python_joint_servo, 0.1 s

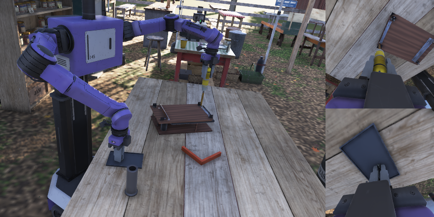R joints 96 46 48 102 -77 -61 60, 460 -235 15, 0 0 -100, 21 -98 0, 9. L joints 115 58 63 84 -44 -103 26, 558 373 262, 1 -1 -100, -48 -88 1, 34. Torso joints 770. Base. Camera 1014 -883 685, -44 78 -45, 84 53 10
right.servo_j([1.679, 0.795, 0.837, 1.782, -1.350, -1.069, 1.052])
right.gripper.move(0.009)
left.servo_j([1.999, 1.007, 1.103, 1.463, -0.769, -1.793, 0.453])
left.gripper.move(0.034)
torso.move(0.770)
base.move(0.000, 0.000, 0.000)

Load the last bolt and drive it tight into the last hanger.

right.servo_j([1.678, 0.794, 0.837, 1.781, -1.349, -1.069, 1.053])
right.gripper.move(0.006)
left.servo_j([1.998, 1.004, 1.101, 1.461, -0.771, -1.794, 0.455])
left.gripper.move(0.000)
